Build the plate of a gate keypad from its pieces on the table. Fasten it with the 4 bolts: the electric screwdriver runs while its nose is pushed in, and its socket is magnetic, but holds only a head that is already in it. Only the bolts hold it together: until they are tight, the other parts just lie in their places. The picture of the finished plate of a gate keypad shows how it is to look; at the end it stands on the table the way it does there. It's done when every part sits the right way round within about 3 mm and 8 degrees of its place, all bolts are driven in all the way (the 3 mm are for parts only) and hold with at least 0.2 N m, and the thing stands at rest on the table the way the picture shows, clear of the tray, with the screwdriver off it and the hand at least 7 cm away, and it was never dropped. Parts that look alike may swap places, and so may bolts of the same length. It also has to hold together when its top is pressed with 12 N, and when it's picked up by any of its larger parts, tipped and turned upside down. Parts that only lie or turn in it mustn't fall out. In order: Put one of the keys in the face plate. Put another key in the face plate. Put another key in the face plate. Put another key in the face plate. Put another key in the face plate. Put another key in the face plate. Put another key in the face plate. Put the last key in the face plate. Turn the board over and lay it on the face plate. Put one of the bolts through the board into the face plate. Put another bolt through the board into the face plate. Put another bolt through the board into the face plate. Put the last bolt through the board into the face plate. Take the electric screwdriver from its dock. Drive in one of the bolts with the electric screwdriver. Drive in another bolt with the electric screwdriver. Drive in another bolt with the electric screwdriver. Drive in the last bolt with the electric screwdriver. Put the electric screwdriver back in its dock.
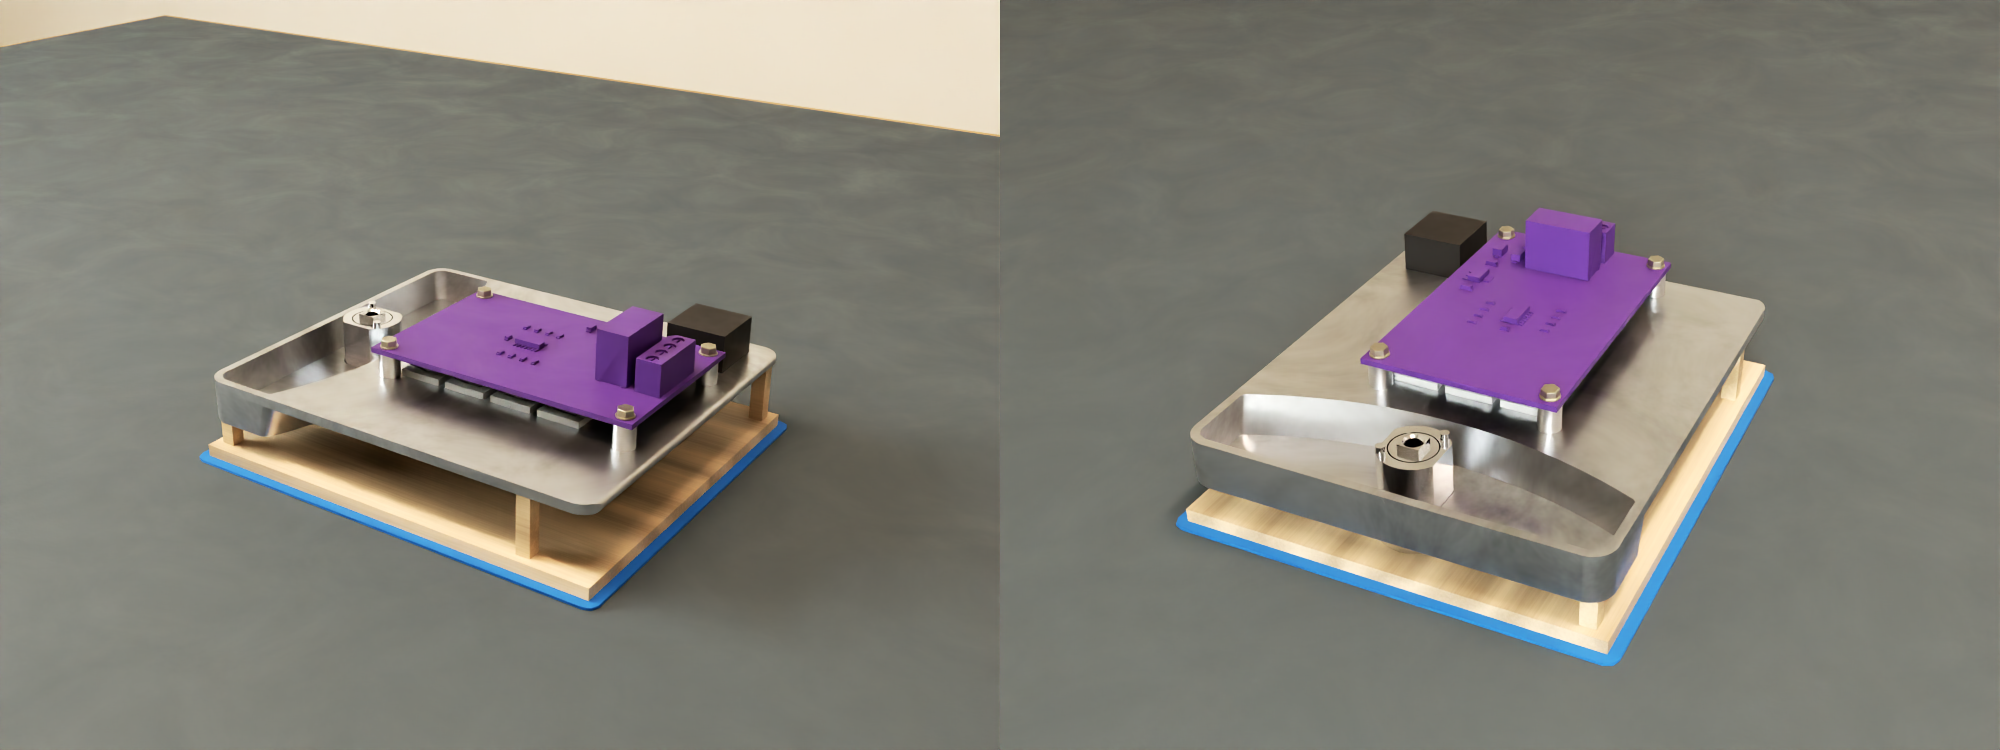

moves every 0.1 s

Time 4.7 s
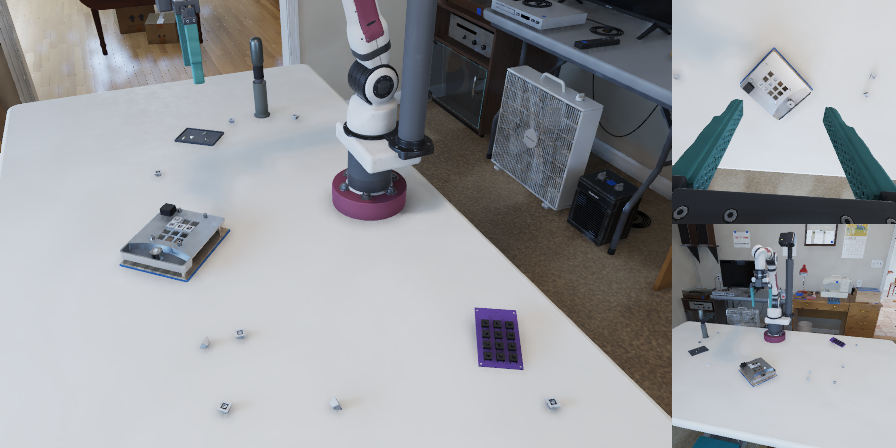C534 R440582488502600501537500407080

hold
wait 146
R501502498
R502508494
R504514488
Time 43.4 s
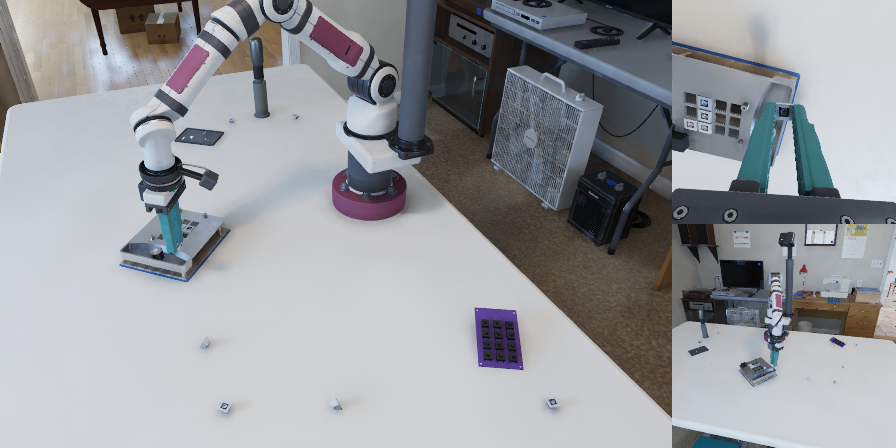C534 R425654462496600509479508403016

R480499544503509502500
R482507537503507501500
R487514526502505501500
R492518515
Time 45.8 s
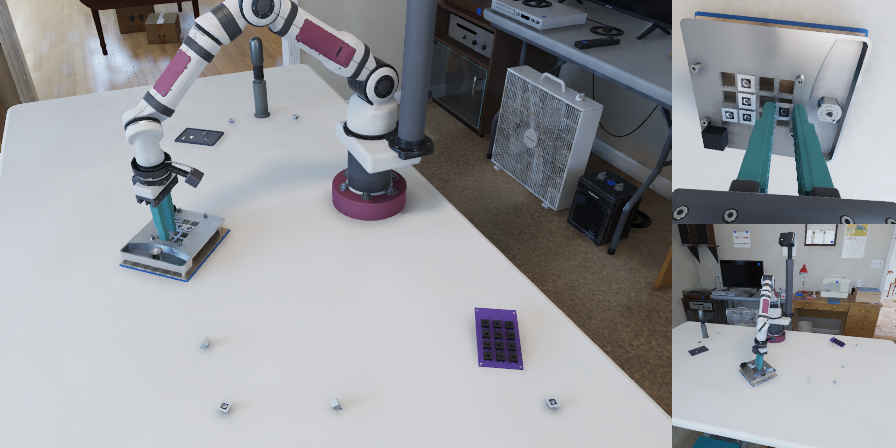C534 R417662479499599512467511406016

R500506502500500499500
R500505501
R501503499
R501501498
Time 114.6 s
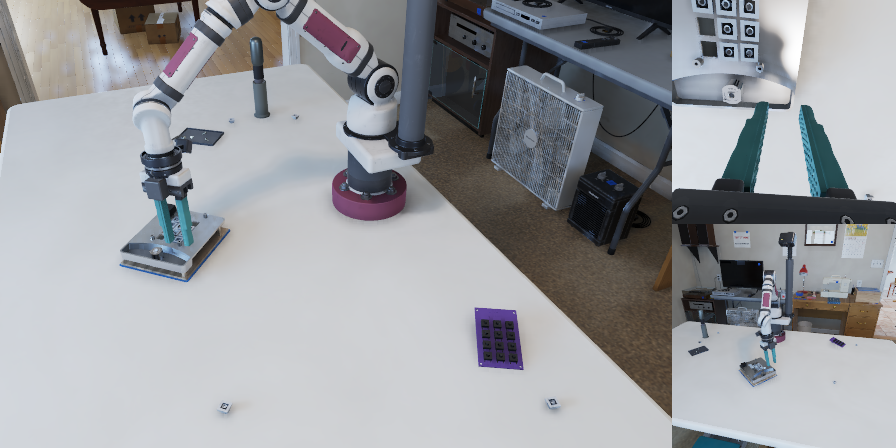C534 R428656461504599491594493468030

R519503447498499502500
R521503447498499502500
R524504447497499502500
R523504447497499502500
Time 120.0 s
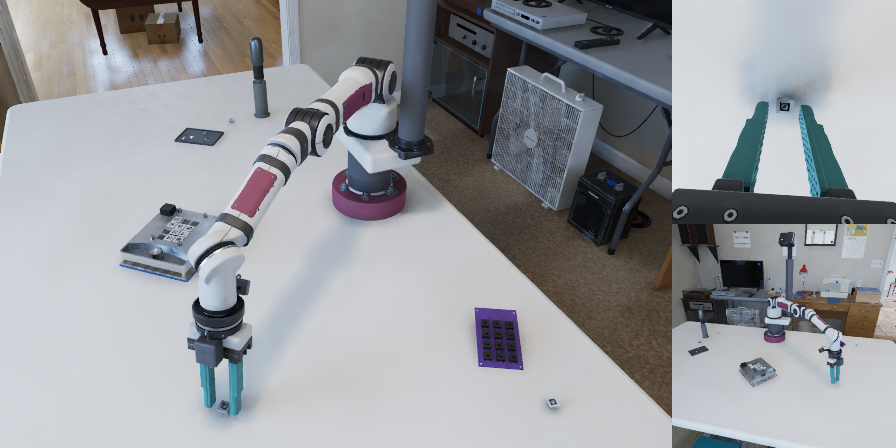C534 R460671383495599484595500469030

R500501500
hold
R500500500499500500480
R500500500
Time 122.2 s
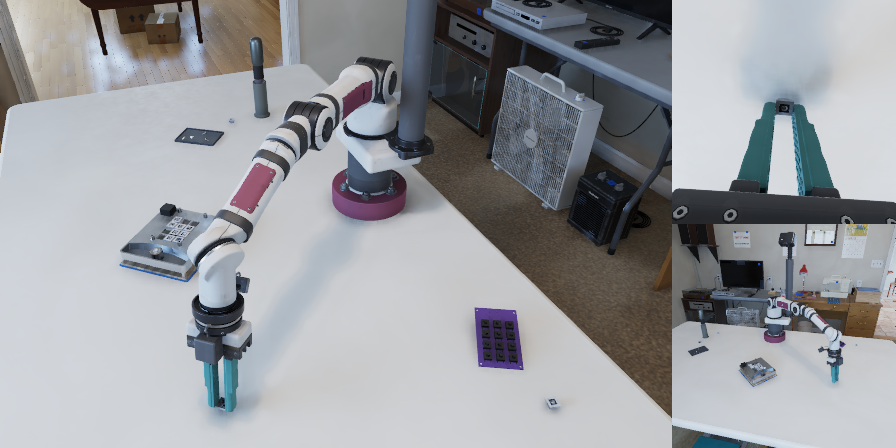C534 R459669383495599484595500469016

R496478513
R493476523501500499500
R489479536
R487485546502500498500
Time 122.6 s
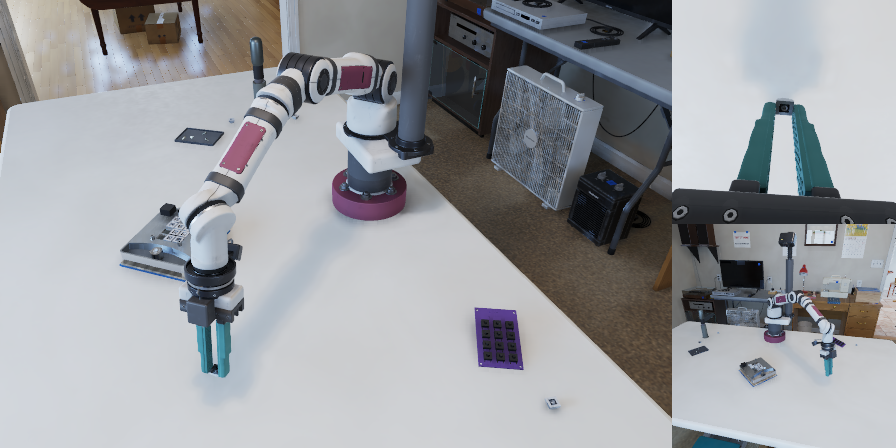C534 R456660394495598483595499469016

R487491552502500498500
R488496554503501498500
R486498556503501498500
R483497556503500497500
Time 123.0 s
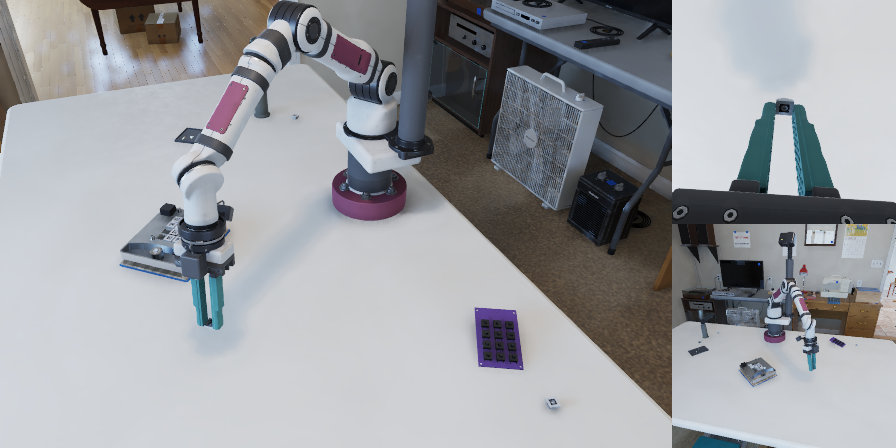C534 R450658416498599485595497468016

R483496555
R484495553502500498500
R485495551502500498500
R485496550503501497500
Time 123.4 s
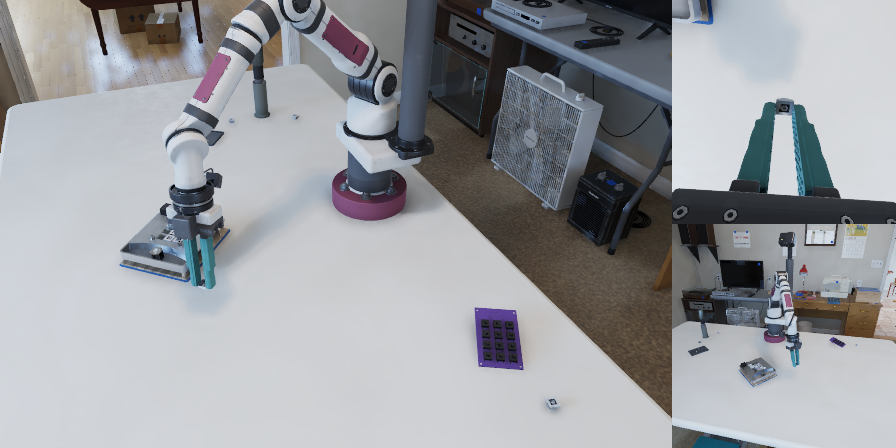C534 R443656437501599486595494468016

R484496551
R483496552503500498500
R483496551503500498500
R484496551502500498500
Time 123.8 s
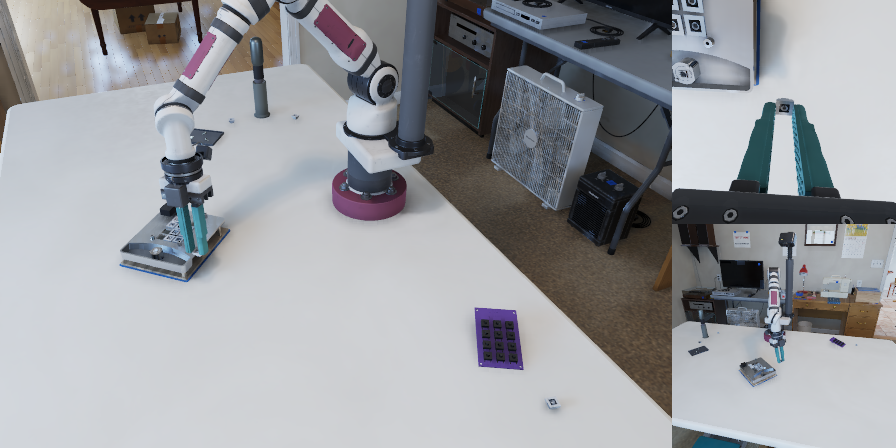C534 R437654457504599488594492468016

R484496553502500498500
R483497554502500498500
R483499554502500498500
R485503550
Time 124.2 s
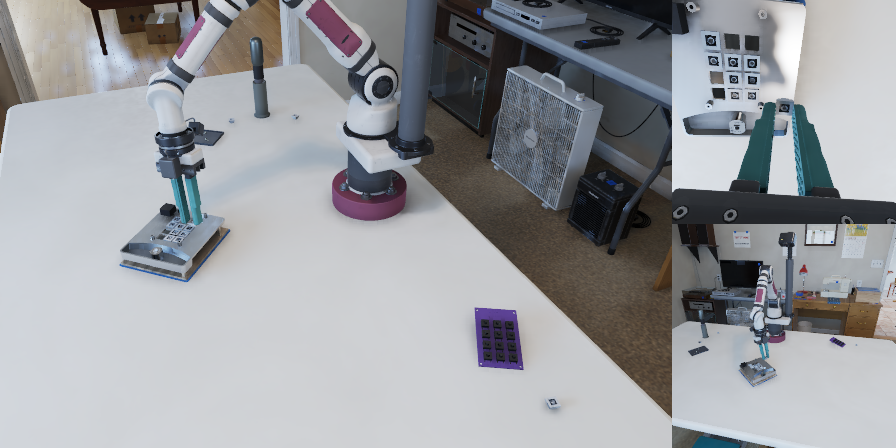C534 R430653479507599488594490468016

R488508543502500499500
R490513534
R493516521502500499500
R496516510
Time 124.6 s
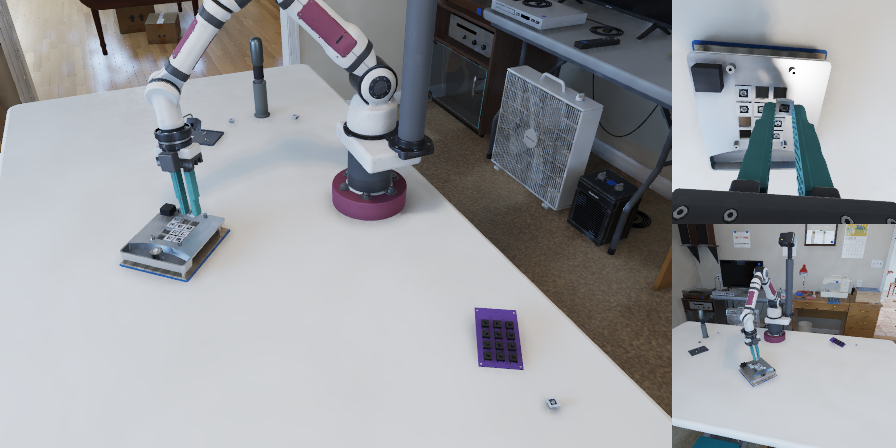C534 R427658490508599490594489467016

R498510503
hold
R500501500
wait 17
R500501500
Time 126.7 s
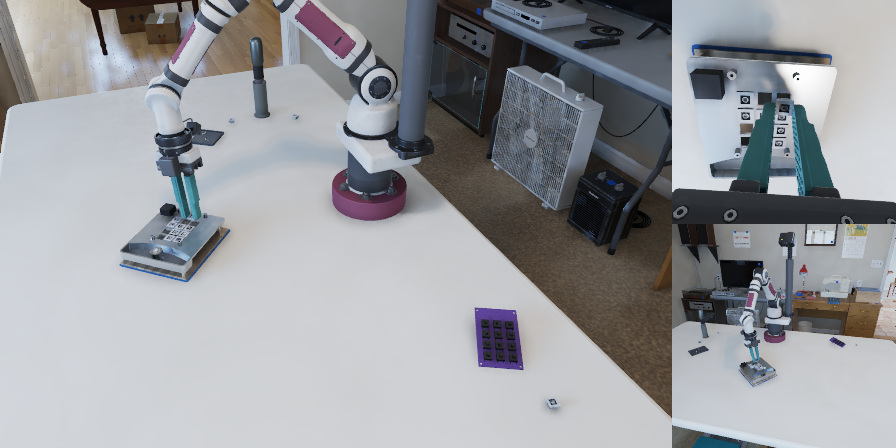C534 R426660491508599490594489467016

R500504499501501500500
R501507498502501500500
R501507499
R501506501
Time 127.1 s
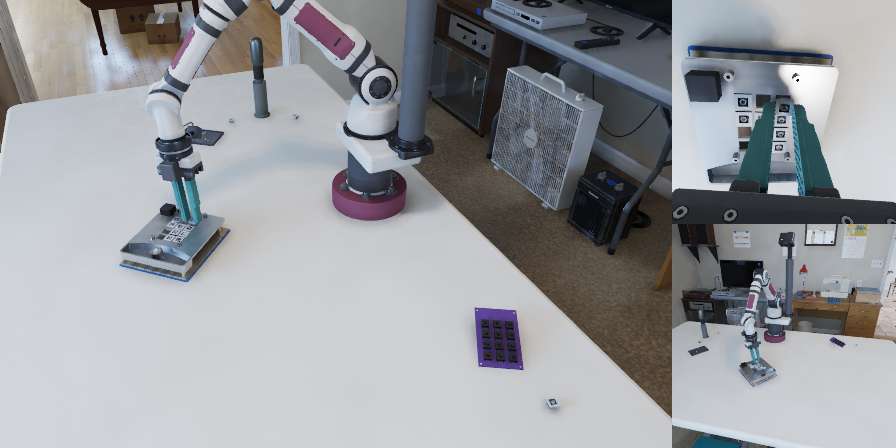C534 R427662490508599492594490467016

R501504501
R500503500
R498501499
R497500499
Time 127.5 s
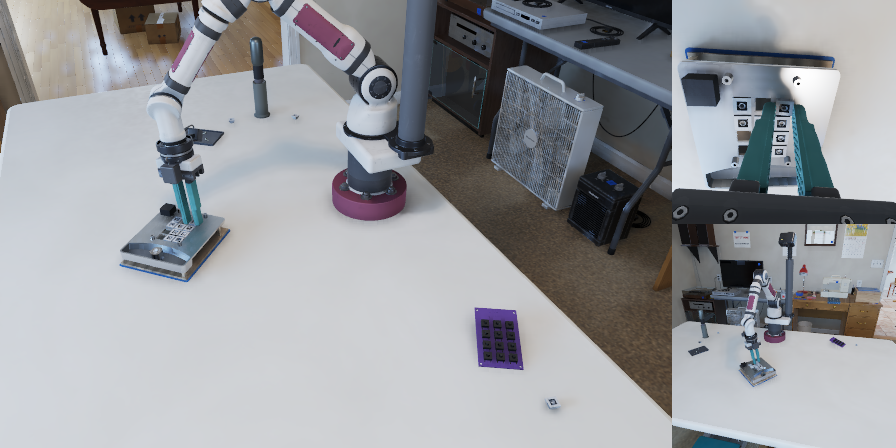C534 R427664491508599492594490466016

R497500499
R498500499
R499500499
R499501499500500501515
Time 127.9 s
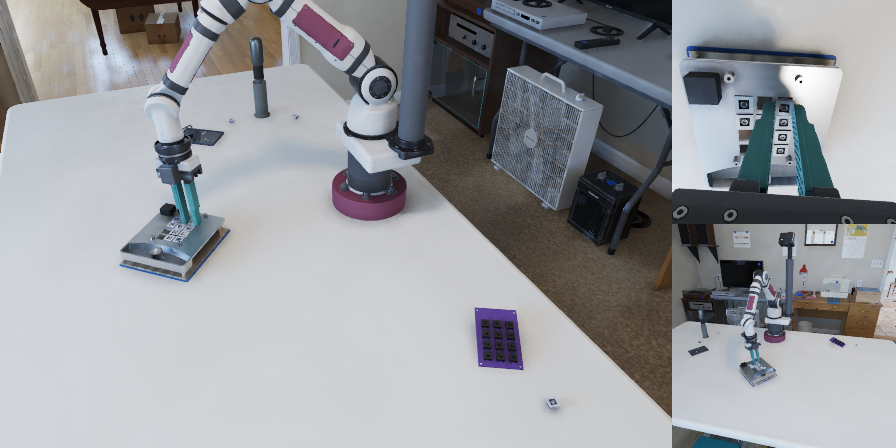C534 R426664490508599492594489466016

R499501499500500501505
hold
hold
hold
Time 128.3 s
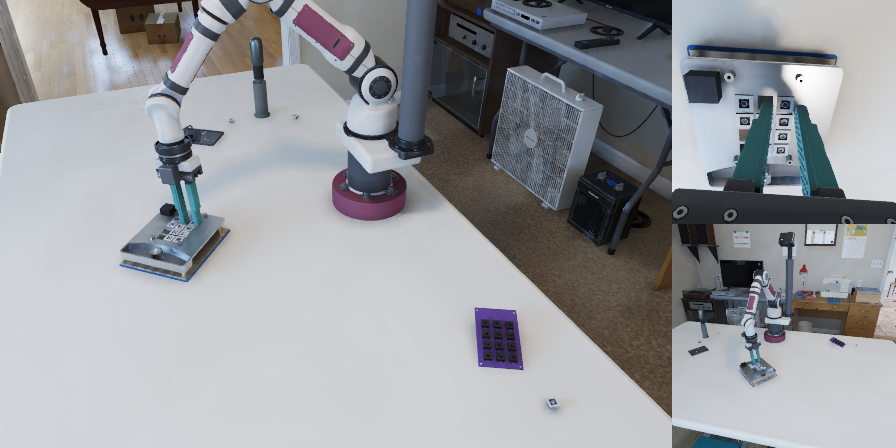C534 R426664490508599493594490466021

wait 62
R500500500
R500495501
R499488504500502500500
R499483513500506500500
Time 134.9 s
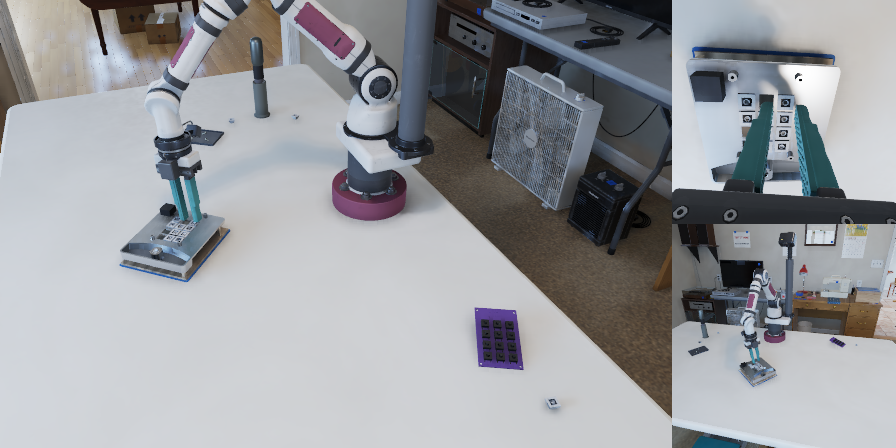C534 R426661491507599492593490465021

R500482524500510499509
R501486536501515499500
R500492546502519499500
R500497552502522499500
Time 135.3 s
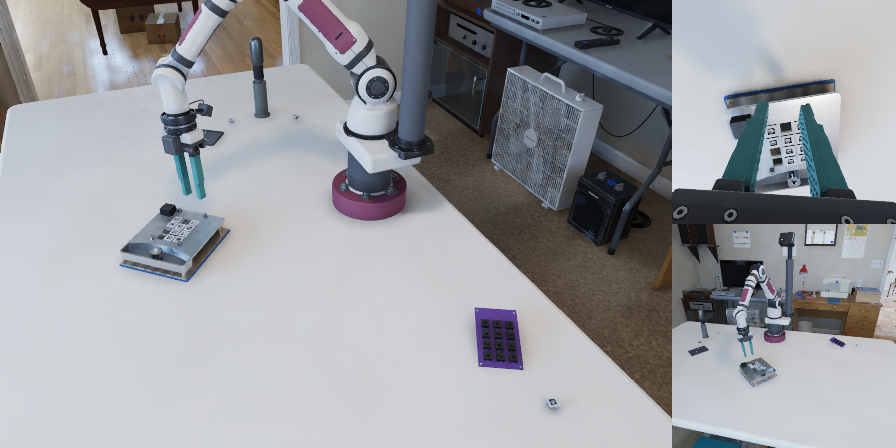C534 R426656507506599491583490445030

R500501555502523499500
R499502556502525499500
R499503556503526498500
R498503556503527498500
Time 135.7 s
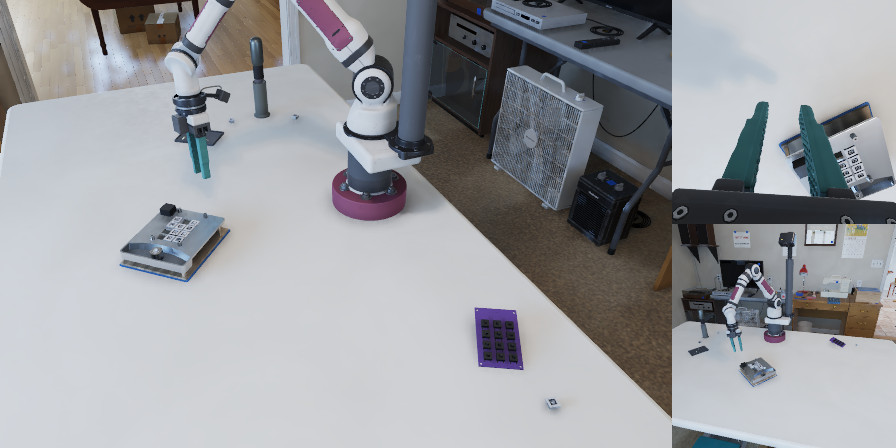C534 R425656529505599491558490419030

R498503555503528499500
R499504555503529499500
R501504556503529499500
R501503555503528499500
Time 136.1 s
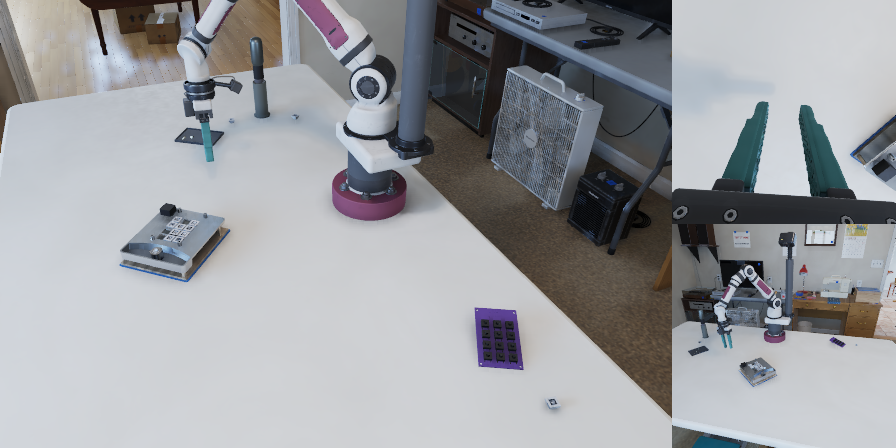C534 R425658552503600491521491403030

R501501552503528499500
R501501551503528499500
R500502552503529499500
R500502552503529499500
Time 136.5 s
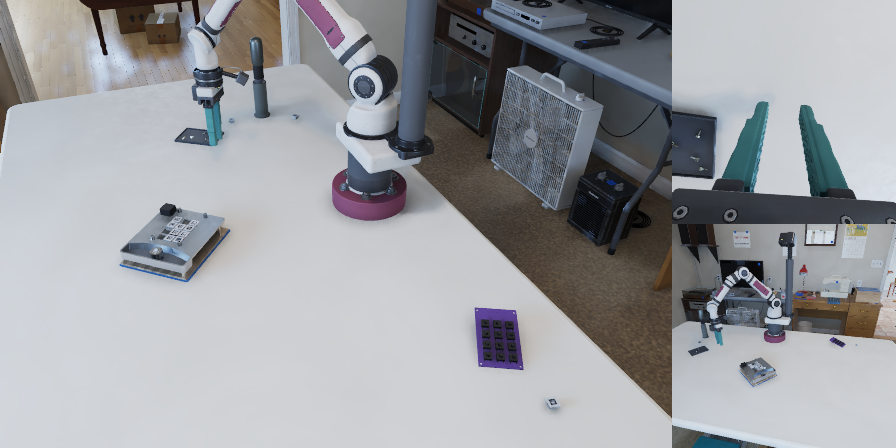C534 R425658573501600493482493402030

R500502551503528498500
R500502553503528498500
R498503555503528499500
R498503556503527500500
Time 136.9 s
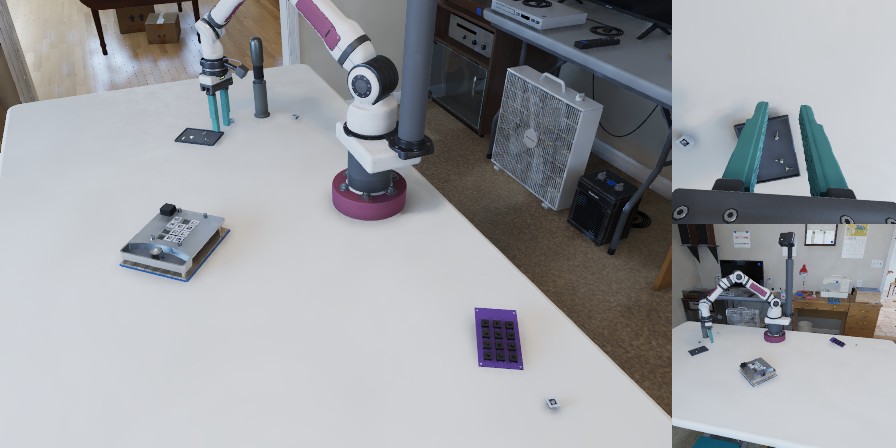C534 R425659594501600495445496416030

R499501557503526499500
R499501556503524499500
R498502553503522500500
R498503548502518500500
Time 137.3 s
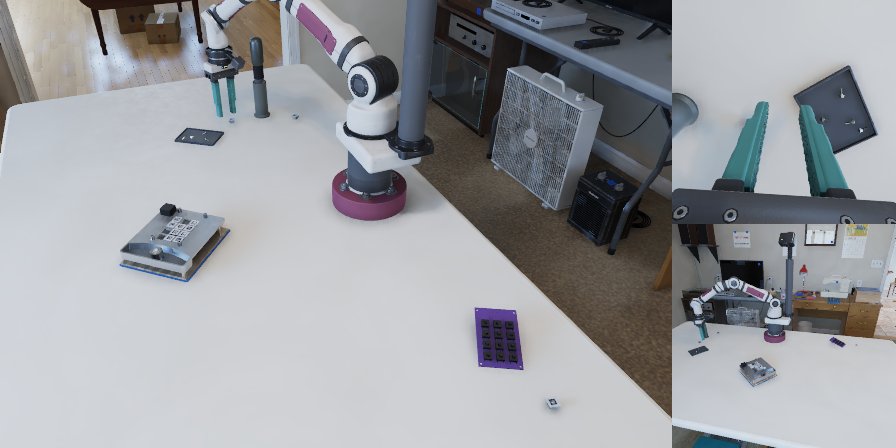C534 R424659616501600497421499438030

R499504542502515500500
R500506533502511500500
R500508523502508500500
R499507514
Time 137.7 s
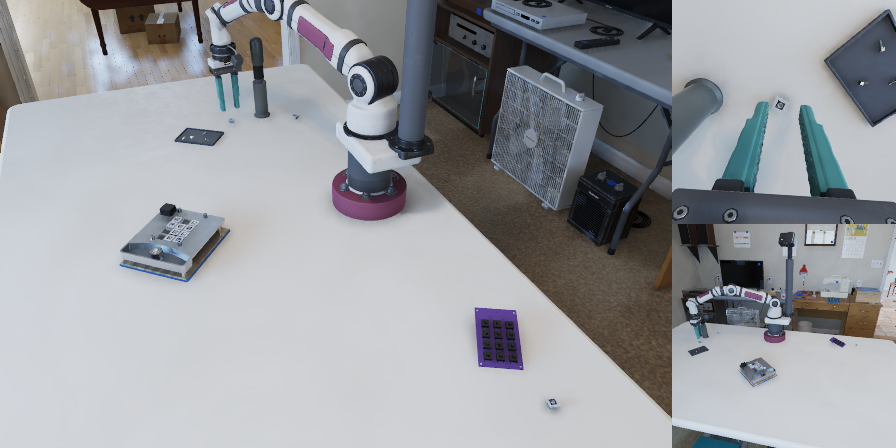C534 R425662628501600497413500450030

R499504506501502500500
hold
hold
hold
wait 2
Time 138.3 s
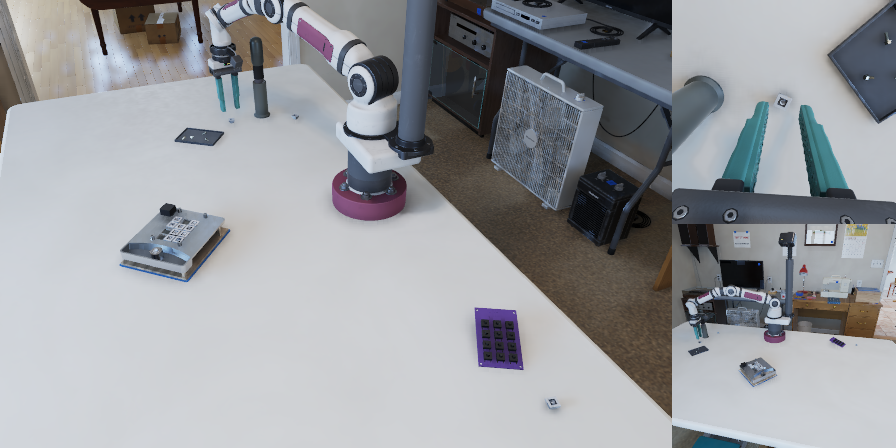C534 R424662629501600498413500451030

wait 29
R500502501500505500500
R499508502500514500500
R499513502500522500500
R500515502500524500500
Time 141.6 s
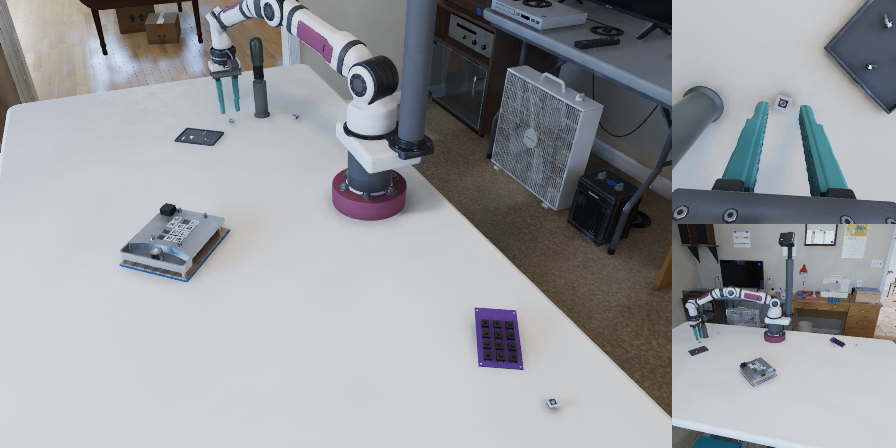C534 R424665629501600498406501467030

R500514502500520500500
R500514502500511501500
R499510501501503501480
R500506501
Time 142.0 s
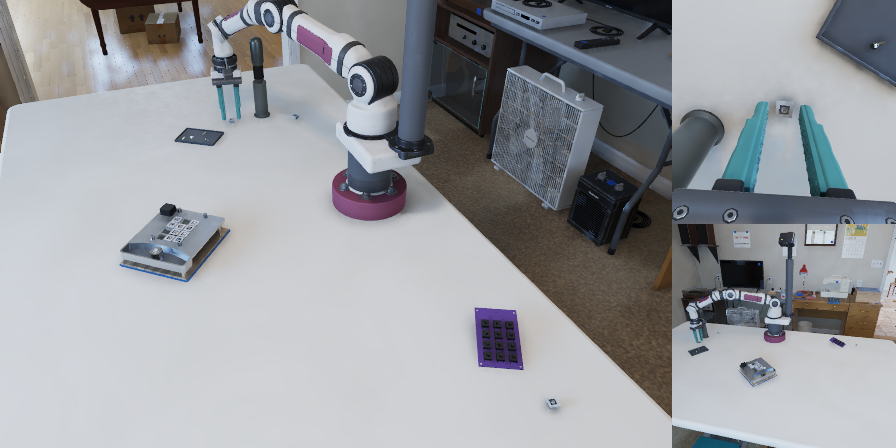C534 R424671630500600498401500484030

R500501500500500500500
R500500500
hold
R500500500500500500493
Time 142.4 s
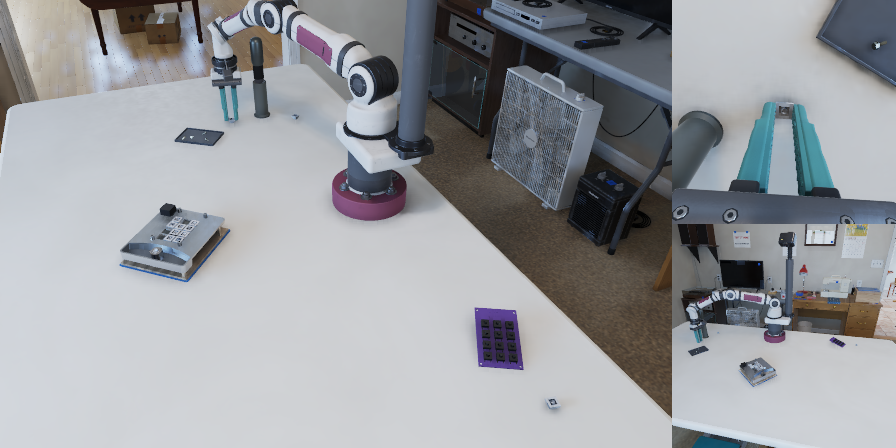C534 R424671630500600498401500485016

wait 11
R500499500
R500493499500499500500
R500485496
R499478488500497500500
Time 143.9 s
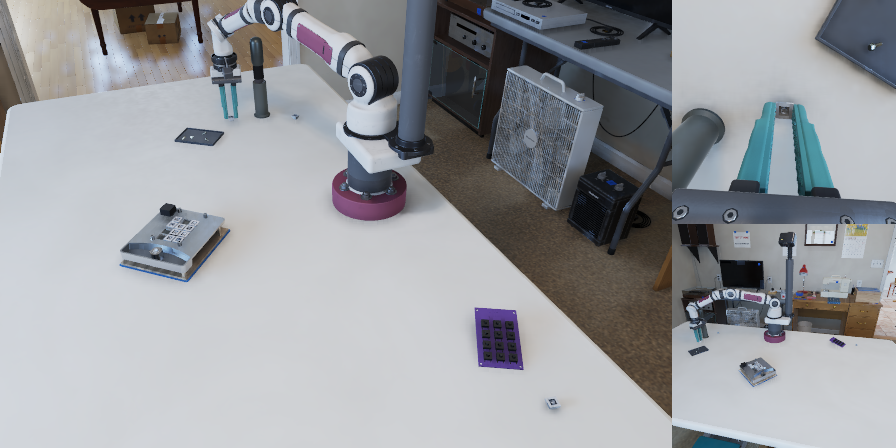C534 R424668629500600498401500484016

R498475477500495500500
R498478464500493501500
R500484454499491501500
R501490448499490501500
